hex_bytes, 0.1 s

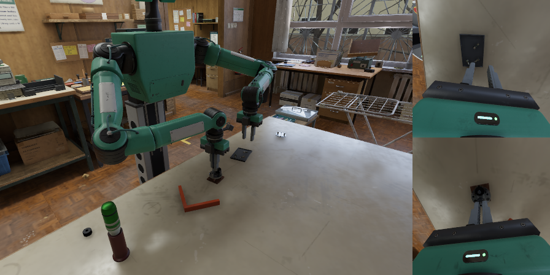R 25 528 800, 0 100 -1, 81 -1 -59, 7. L 192 491 980, 0 100 -1, 81 0 -59, 31. Base. Camera 602, -1 45 89, 100 2 0

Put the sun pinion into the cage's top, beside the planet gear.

7FB806836800800800FFF800800800800800800B8B800800800
